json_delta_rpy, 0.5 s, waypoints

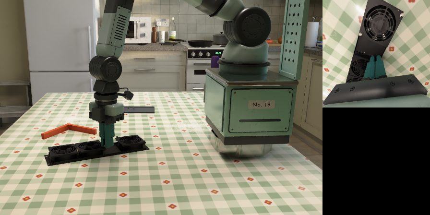R 428 42 39, 0 0 -100, -80 60 0, 6. Camera 362 1009 400, -10 -96 -25, -100 10 1

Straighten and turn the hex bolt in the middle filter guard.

{"arm": {"position": {"x": 2.4, "y": 2.1, "z": 3.8}, "rotation": {"roll": -10.5, "pitch": 7.6, "yaw": -0.6}, "grip": 0.00}}
